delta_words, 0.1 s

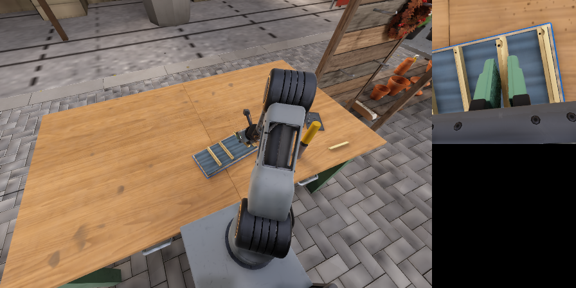R 122 688 584, -37 75 55, 86 6 51, 12. Base. Camera 774, 0 79 61, 100 0 0

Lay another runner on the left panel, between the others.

R left 15 down 12 away 1 tipaway 6 ccw 2 tipleft 2 close 3
